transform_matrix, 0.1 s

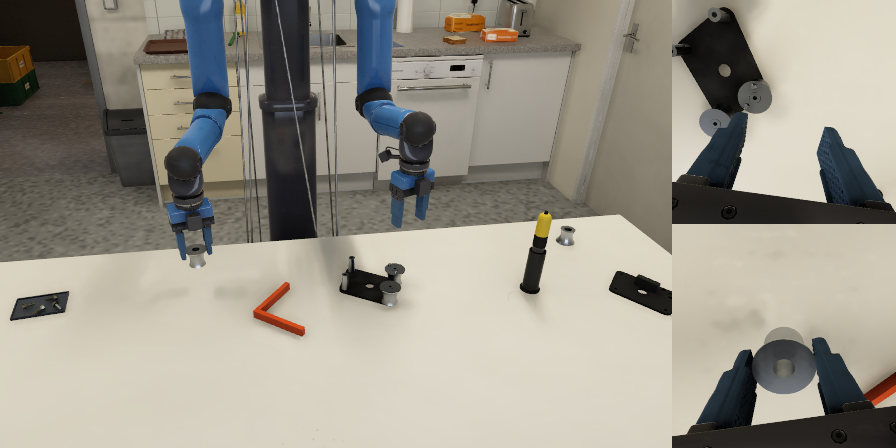R 381 -268 110, 0 0 -100, -26 97 0, 49. L 408 238 172, -1 -2 -100, -40 92 -1, 62. Base. Camera 1516 -120 802, -86 14 -49, 16 99 1
right matrix: -0.966 -0.259 -0.001 0.381 -0.259 0.966 -0.001 -0.268 0.002 0.000 -1.000 0.110; gripper: 0.049
left matrix: -0.917 -0.399 -0.011 0.408 -0.398 0.917 -0.015 0.238 0.016 -0.010 -1.000 0.172; gripper: 0.062
base: 0.000 0.000 0.000

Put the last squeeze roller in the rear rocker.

right matrix: -0.966 -0.258 -0.002 0.381 -0.258 0.966 -0.002 -0.268 0.003 -0.001 -1.000 0.111; gripper: 0.040
left matrix: -0.917 -0.399 -0.011 0.409 -0.398 0.917 -0.017 0.239 0.017 -0.011 -1.000 0.172
base: 0.001 0.009 0.000
